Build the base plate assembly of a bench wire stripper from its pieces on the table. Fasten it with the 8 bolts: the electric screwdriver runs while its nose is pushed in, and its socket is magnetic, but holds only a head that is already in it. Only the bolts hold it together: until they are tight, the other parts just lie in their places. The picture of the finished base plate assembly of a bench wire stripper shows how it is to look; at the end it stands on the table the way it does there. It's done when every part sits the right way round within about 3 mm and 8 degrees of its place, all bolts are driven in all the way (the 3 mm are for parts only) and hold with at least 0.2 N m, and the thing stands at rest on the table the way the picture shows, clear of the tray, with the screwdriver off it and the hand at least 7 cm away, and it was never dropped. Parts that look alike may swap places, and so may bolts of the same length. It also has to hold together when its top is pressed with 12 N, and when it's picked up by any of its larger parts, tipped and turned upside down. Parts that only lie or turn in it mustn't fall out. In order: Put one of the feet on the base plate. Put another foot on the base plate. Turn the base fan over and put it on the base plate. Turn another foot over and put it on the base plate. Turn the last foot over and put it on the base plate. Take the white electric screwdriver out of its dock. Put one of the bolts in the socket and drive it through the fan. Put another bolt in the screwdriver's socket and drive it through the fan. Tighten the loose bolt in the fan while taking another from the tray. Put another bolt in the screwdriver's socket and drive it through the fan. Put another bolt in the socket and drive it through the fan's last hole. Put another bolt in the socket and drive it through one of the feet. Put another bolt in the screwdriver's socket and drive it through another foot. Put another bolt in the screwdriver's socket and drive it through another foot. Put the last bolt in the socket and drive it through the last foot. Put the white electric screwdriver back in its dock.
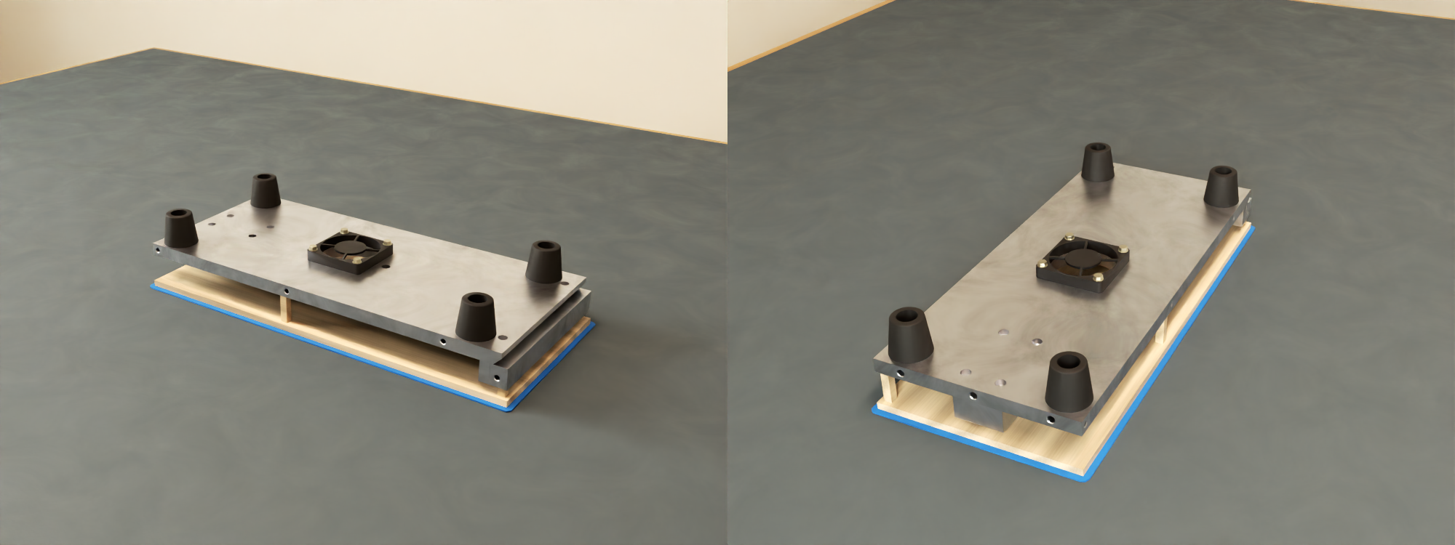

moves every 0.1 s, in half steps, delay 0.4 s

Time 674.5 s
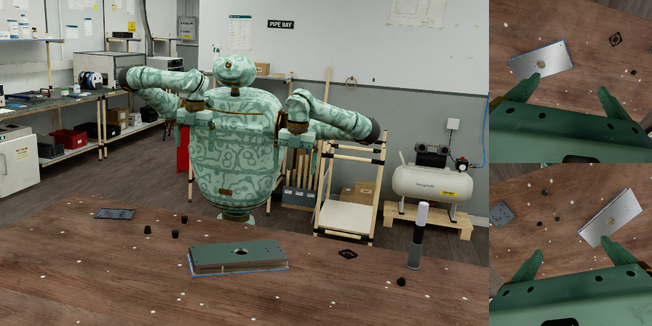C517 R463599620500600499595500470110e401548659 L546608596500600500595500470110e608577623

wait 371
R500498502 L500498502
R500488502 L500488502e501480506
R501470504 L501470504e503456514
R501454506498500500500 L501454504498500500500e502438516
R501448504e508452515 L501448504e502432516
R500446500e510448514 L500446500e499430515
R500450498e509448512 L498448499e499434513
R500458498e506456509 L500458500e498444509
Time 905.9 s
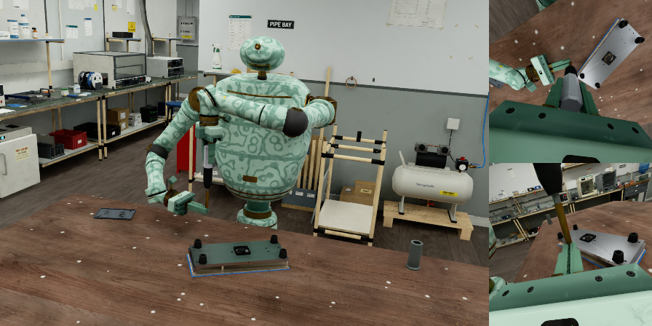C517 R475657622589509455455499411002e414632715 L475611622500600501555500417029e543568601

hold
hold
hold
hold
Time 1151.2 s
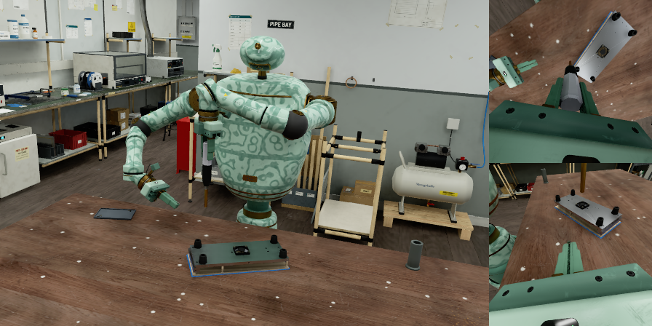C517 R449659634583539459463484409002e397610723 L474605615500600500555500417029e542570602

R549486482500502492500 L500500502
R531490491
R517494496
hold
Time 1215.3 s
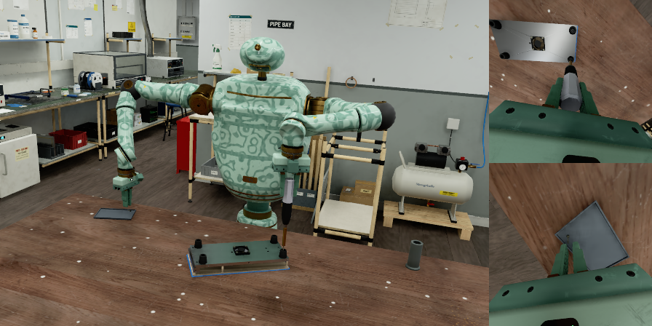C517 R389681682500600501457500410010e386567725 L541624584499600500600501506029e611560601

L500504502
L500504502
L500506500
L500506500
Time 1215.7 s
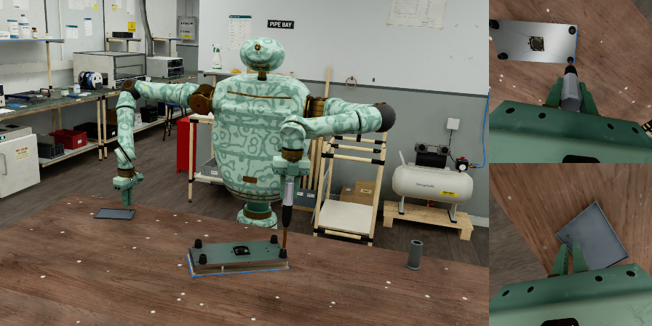C517 R389681682500600501457500410010e386567725 L542627584499600500600501506029e611561601

L500496502
hold
L500498500
L500498500
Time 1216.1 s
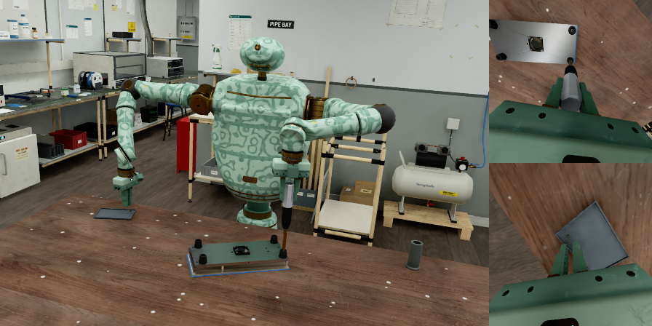C517 R389681682500600501457500410010e386567725 L542628584499600501600501506029e611562601

hold
hold
hold
hold
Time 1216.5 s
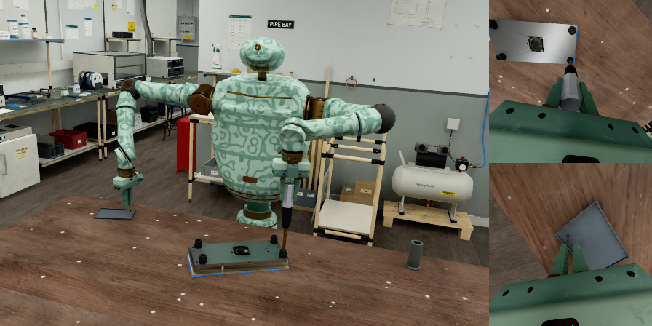C517 R389681682500600501457500410010e386567725 L542628584499600501600501506029e611562601

L500500500
L500506498
L500510498
L501508498
L504504499
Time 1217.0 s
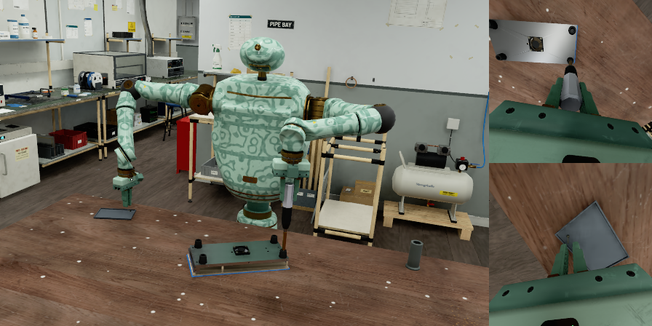C517 R389681682500600501457500410010e386567725 L542628584499600501600501506029e611562601

L505502503
L501500506
L498502507
L495504503
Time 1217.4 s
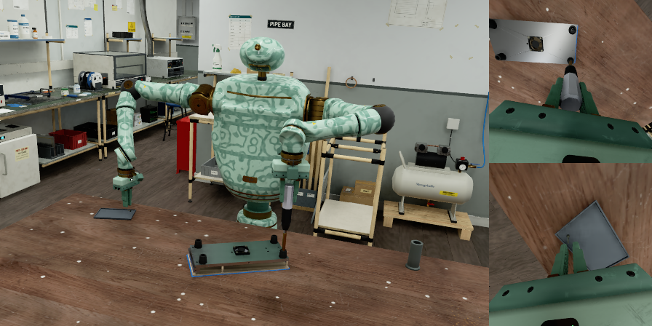C517 R389681682500600501457500410010e386567725 L542629584499600500600501506029e611562601

L496506499
L497508497
L499506496
L503504495
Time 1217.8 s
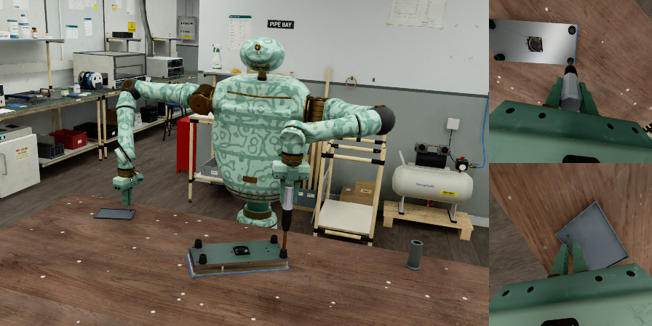C517 R389681682500600501457500410010e386567725 L542630584499600500600500506029e611563601

L505504497
L504504499
L502504501
L500504502
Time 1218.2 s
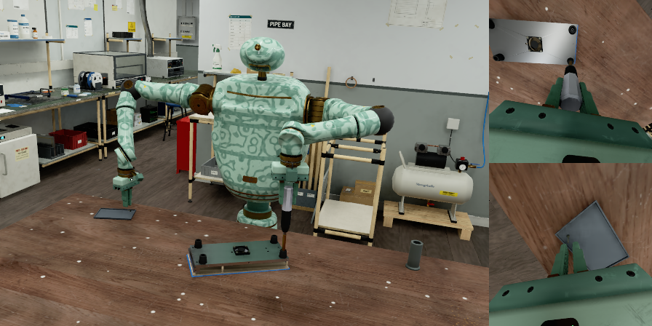C517 R389681682499600501457500410010e386567725 L541631584500600501600500506029e610563600

hold
hold
hold
hold
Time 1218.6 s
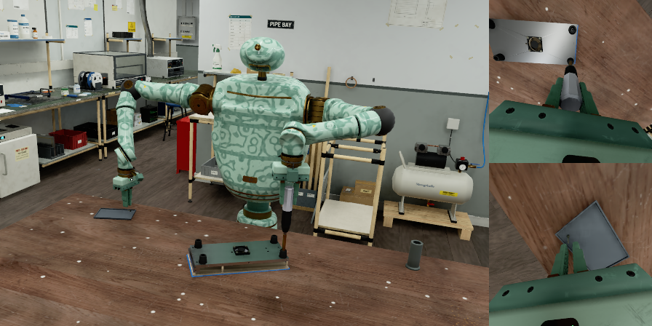C517 R389681682500600501457500410010e386567725 L541631584499600501600501506029e611564601

hold
hold
L500504500
L500506502
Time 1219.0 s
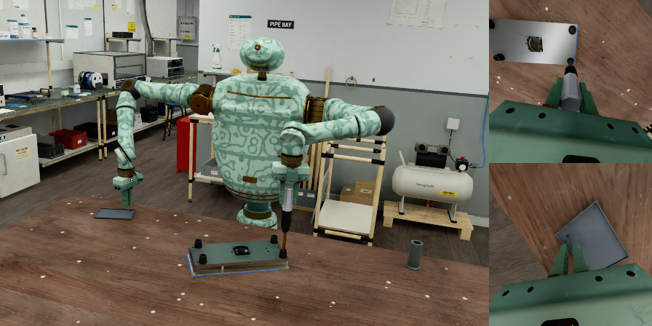C517 R389681682500600501457500410010e386567725 L541631584499600501600501506029e611564601

hold
hold
L500506500
hold
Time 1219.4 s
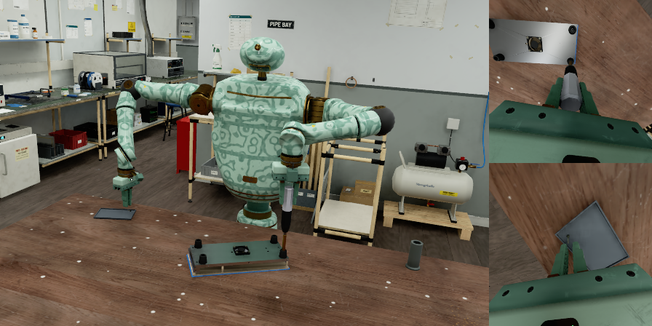C517 R389681682500600501457500410010e386567725 L541631584500600501600500506029e611564601

hold
hold
hold
hold
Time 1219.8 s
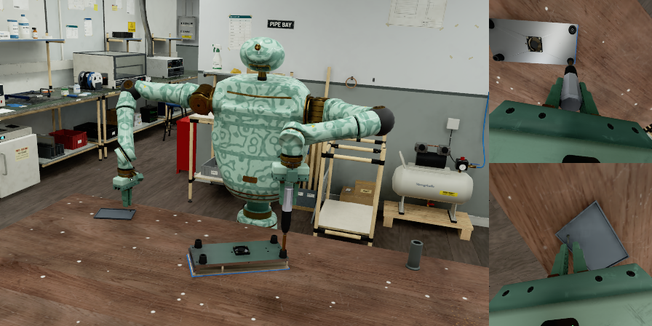C517 R389681682500600501457500410010e386567725 L541631584500600500600500506029e611564601

hold
hold
L500506502
hold
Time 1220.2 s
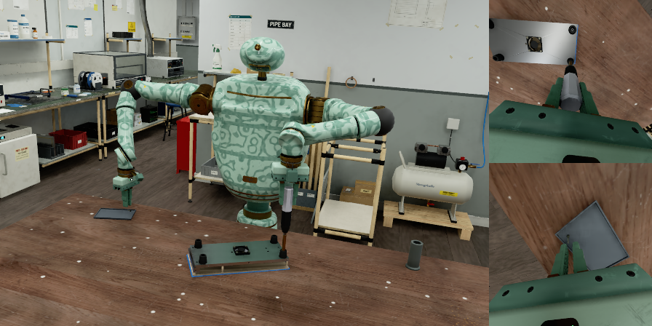C517 R389681682500600501457500410010e386567725 L541631584500600500600500506029e610564600

hold
hold
L502506500
hold
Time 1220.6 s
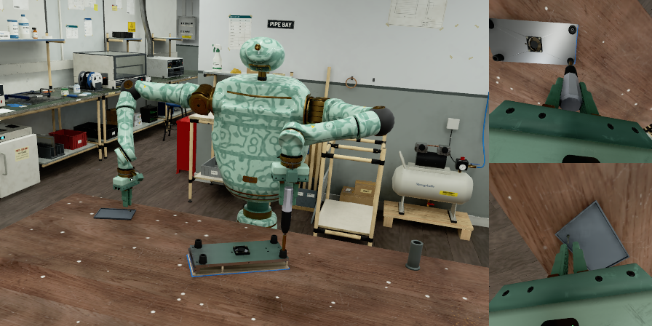C517 R389681682500600501457500410010e386567725 L541632584500600500600500506029e610564600

hold
L500506502
hold
hold
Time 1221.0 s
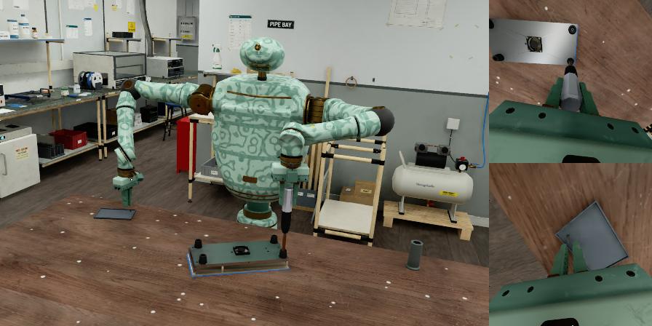C517 R389681682500600501457500410010e386567725 L541632584500600500600500506029e610564600

L500506500
hold
hold
L502508501
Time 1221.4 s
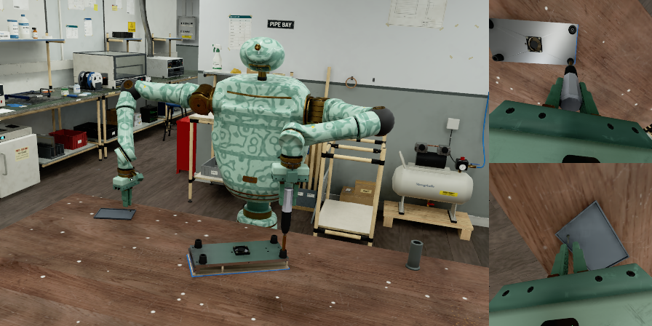C517 R389681682500600501457500410010e386567725 L541632584500600500600500506029e610564600

hold
hold
hold
hold
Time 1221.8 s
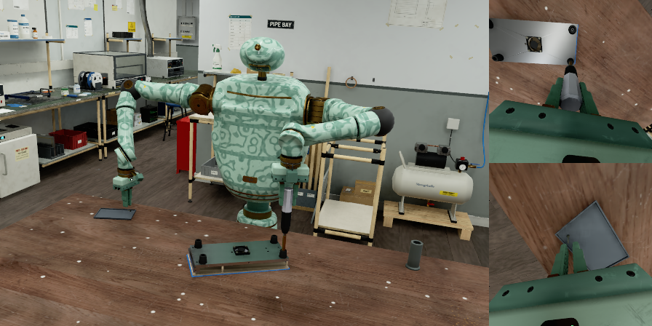C517 R389681682500600501457500410010e386567725 L541632584500600500600500506029e610564600

hold
L500506500
hold
hold
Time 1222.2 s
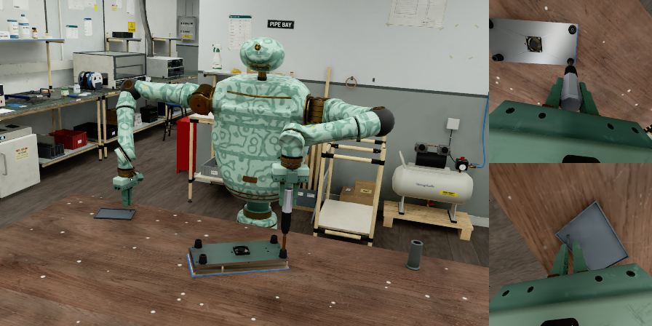C517 R389681682500600501457500410010e386567725 L541632584500600500600500506029e611564601

L500508502
hold
hold
hold
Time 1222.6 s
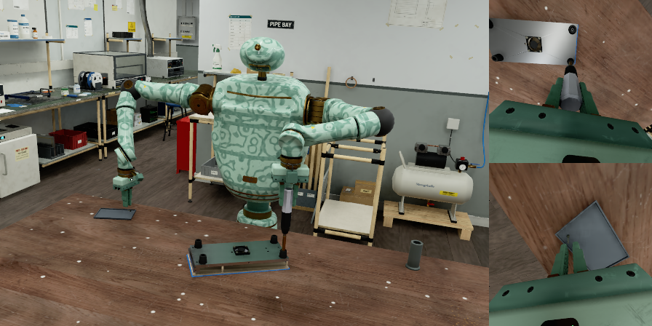C517 R389681682500600501457500410010e386567725 L541632584500600500600500506029e610564600

hold
hold
hold
hold
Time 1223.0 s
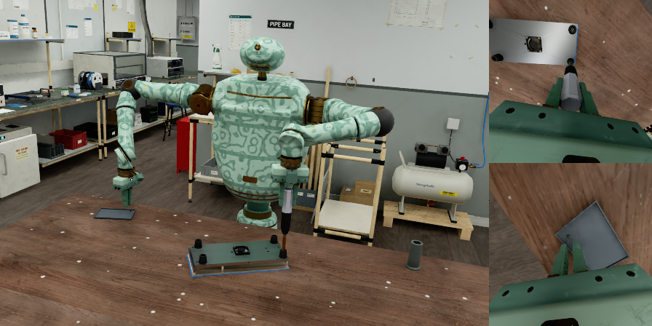C517 R389681682500600501457500410010e386567725 L541633584500600500600500506029e610564600

hold
hold
hold
hold
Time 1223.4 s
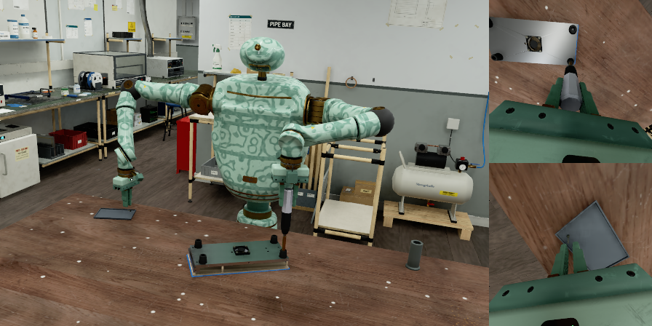C517 R389681682500600501457500410010e386567725 L541633584500600500600500507029e610564600

L502508500
hold
hold
L500506502
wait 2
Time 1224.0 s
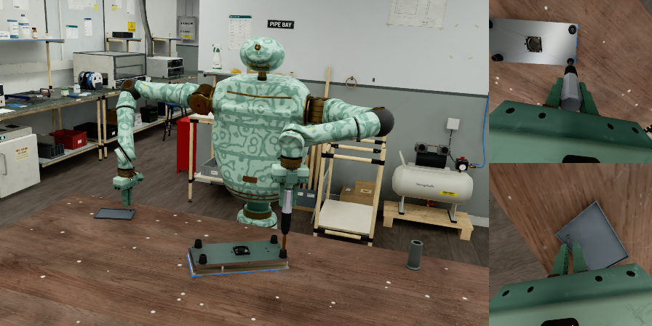C517 R389681683500600501457500410010e386567725 L541633584500600500600500506029e610564600

hold
hold
hold
hold
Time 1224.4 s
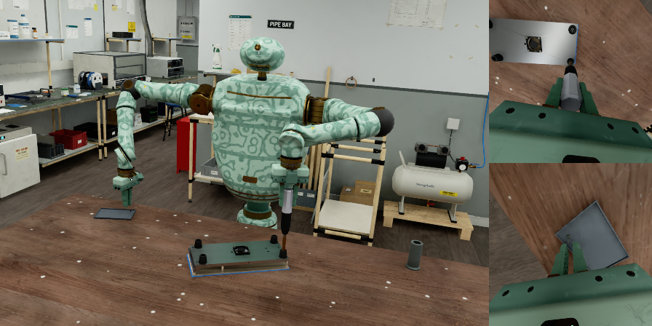C517 R389681682500600501457500410010e386567725 L541633584500600500600500506029e610564600

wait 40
R502500500500500502500
R502502500503500505500
R504504499507502513500
R506506499511504520500
R506506499512504524500
R506506499512504526500
R505506497510504526500
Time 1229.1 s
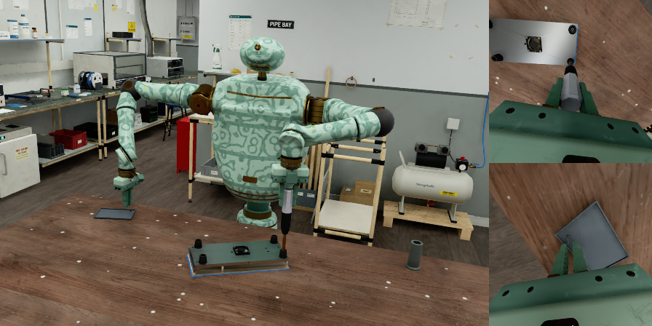C517 R389681682497600502457501410010e386568725 L541633584500600500600500506029e610564600

R505504497509502520500
R504502499507502513500
hold
R500500500500500502500
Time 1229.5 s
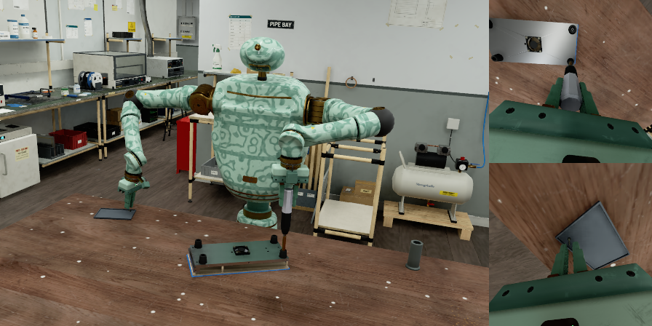C517 R390683682480597511454501411010e387579728 L541633584500600500600500506029e610564600

hold
hold
hold
hold
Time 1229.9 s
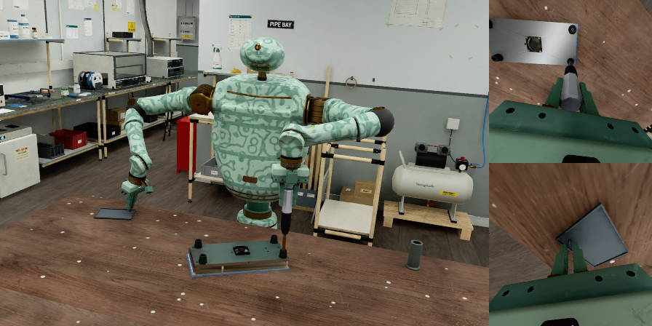C517 R391683682472595515453501412010e389588730 L541633584500600500600500506029e610564600

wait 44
R502502500
R502506500
R502510500
R500510502
R500508502
R500506500
R500506500
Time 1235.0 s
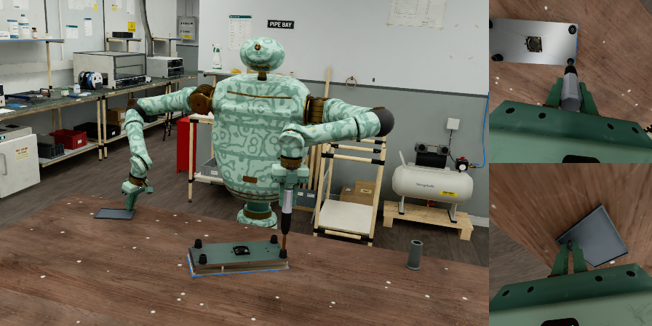C517 R391684682472595515453501412010e389588730 L541633584500600500600500506029e610564600

R500498500
hold
hold
hold
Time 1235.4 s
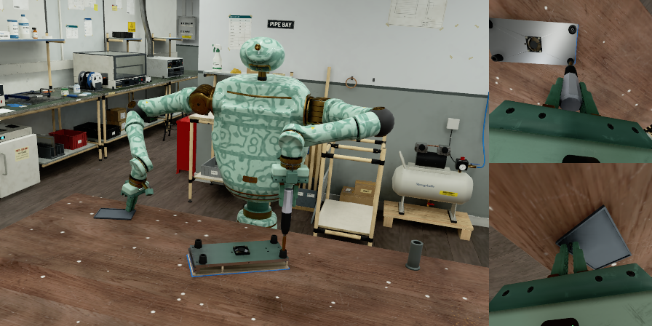C517 R391685682472595515453501412010e390590730 L541633584500600500600500506029e610564600

hold
hold
hold
hold
hold
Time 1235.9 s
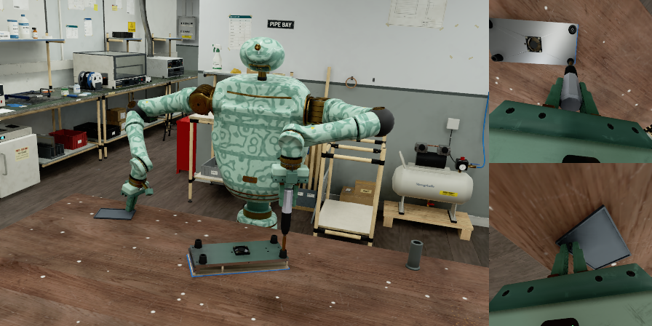C517 R391685682472595515453501412010e390590730 L541633584500600500600500506029e610564600

R500500500500500500490
hold
hold
hold
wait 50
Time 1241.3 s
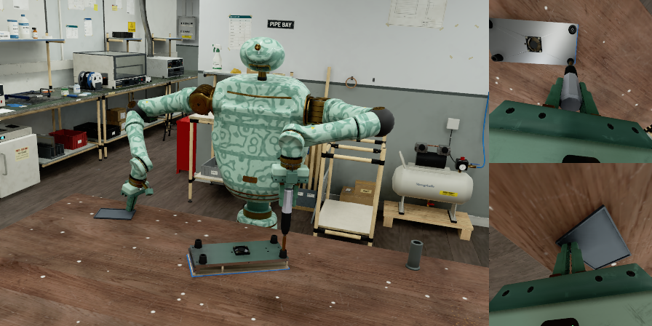C517 R391685682472595515453501412006e390590730 L541633584500600500600500506029e610564600

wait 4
R500500498
R499498496500498500500
R498496492500492500500
R496496484500486500500
R497498480500482500500
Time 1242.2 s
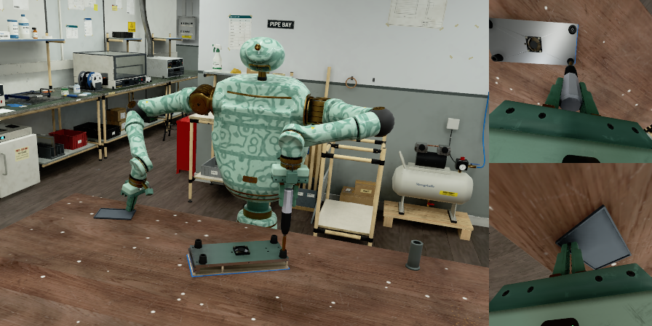C517 R391685682472595515453501412006e390590730 L541633584500600500600500506029e610564600

R497500478500482500500
R496502484500486500500
R498502492500494500514
R500502498498498500506
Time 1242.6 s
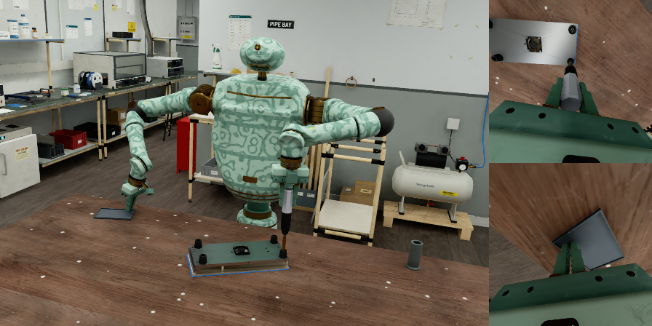C517 R390685680471595513460501409006e390590730 L541633584500600500600500506029e610564600

hold
hold
hold
hold
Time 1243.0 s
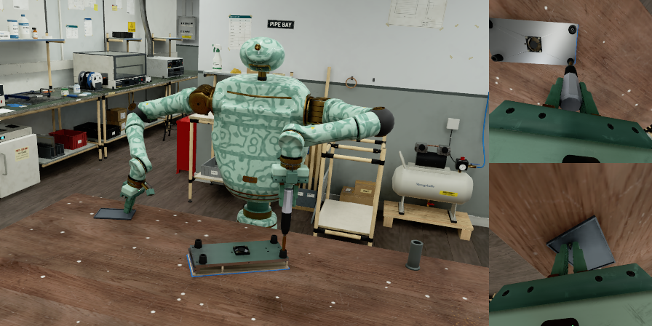C517 R390685677471595511467501406020e390593730 L541633584500600500600500506029e610564600

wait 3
R502494500
R502488500
R498486500498502492500
R494488501494506483500
R494490501490510474500
R497492503489512470500
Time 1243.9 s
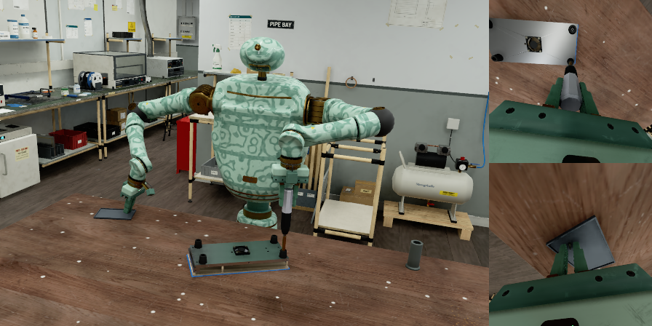C517 R390685677470595510467500405012e390592730 L541633584500600500600500506029e610564600

R497492503489512470500
R497492503490510476500
R496494501492506485500
R498498500496502493500
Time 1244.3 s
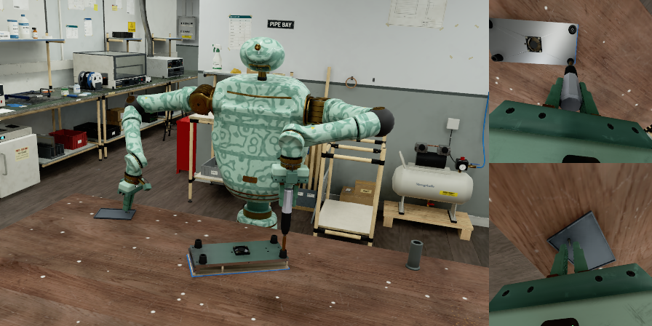C517 R389683677481598507464500407012e388583729 L541633584500600500600500506029e610564600

hold
hold
hold
hold
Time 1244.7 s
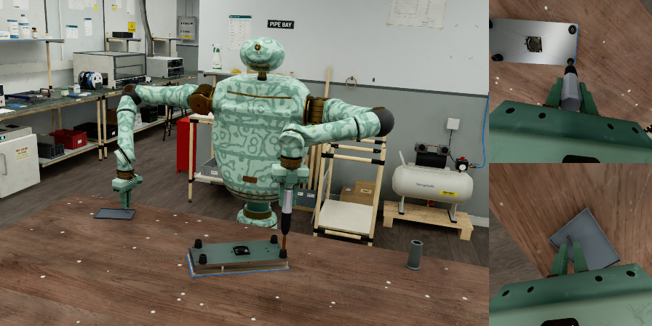C517 R388681678498600501457500410012e386572726 L541633584500600500600500506029e610564600

hold
hold
hold
hold
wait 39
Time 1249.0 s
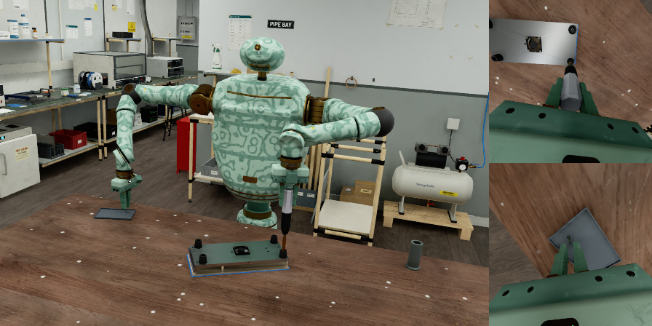C517 R388681678499600500457500410012e386572726 L541633584500600500600500506029e610564600

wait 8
R502504500
R502506501500502500503
R500508502500504500500
R500508502500504500497
R502510500
R502510500500502500500
R500512500
R500510500
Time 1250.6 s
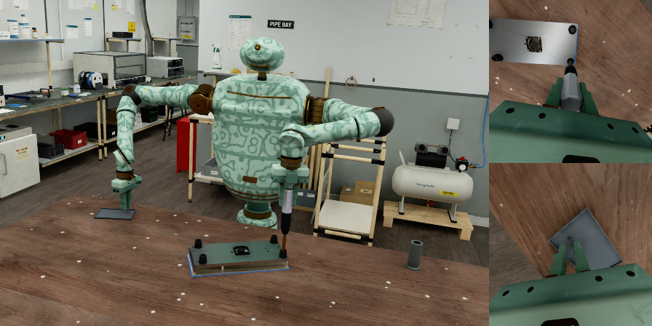C517 R388682678499600500456500410015e386573726 L541633584500600500600500506029e610564600

R500510500
R500508498
R500508498
R500506500
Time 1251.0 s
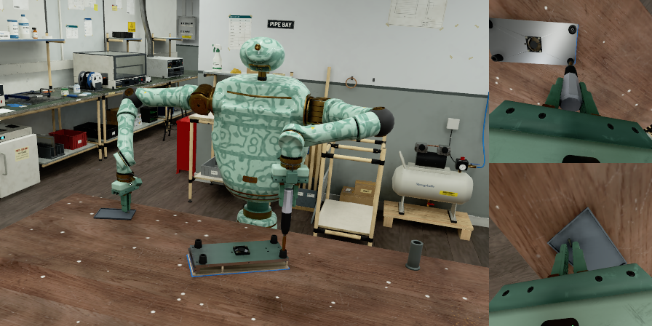C517 R389685678500600500455500411010e387577727 L541633584500600500600500506029e610564600

R500500500
hold
hold
hold
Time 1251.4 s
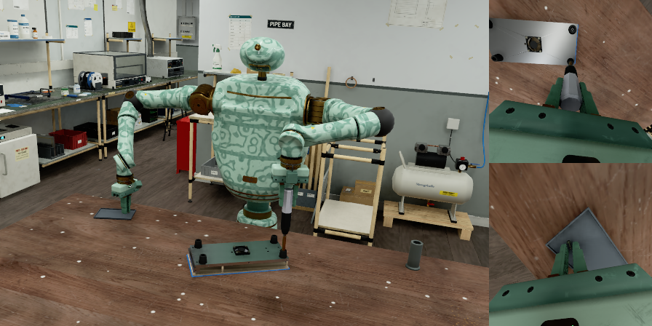C517 R388687678500600500455500411010e387579728 L541633584500600500600500506029e610564600

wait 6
R500500500500500500490
hold
hold
hold
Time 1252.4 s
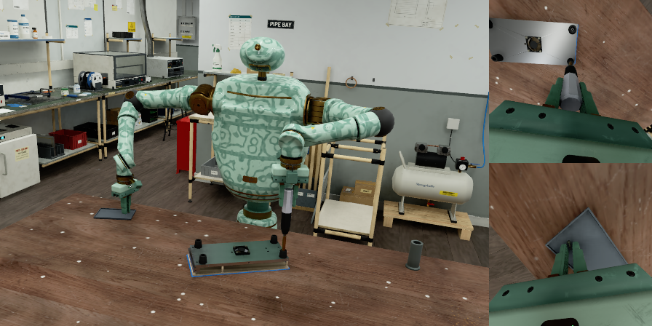C517 R388687678500600500455500411010e387579728 L541633584500600500600500506029e610564600

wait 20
R500492500
R500484502 L502502501
R506468499 L502494501
R511454493500500498500 L500486500
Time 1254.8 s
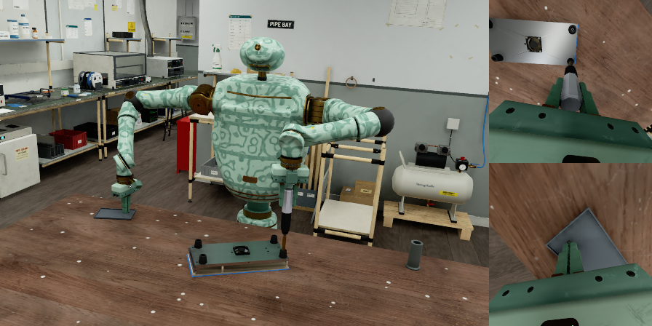C517 R388687678500600500455500411002e387579728 L541633584500600500600500506029e610564600

R524448482496500493500 L500476502
R540448472494500485500 L497460505500502500500
R560454461490500476500 L486456510500506500500
R575460451484500467500 L471458515500512500500
